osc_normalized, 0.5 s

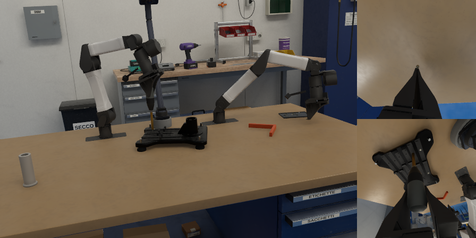R 188 -81 976, 20 33 -92, -87 50 -1, 37. L 317 667 801, 25 -3 -97, -71 68 -20, 1. Camera 1686 -300 1251, -94 22 -26, 24 97 -6

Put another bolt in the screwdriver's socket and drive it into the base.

[-0.008, 0.001, -0.004, 0.010, 0.008, 0.005, 0.27, 0.483, -0.494, 0.033, -0.176, -0.107, 0.057, 1.00]
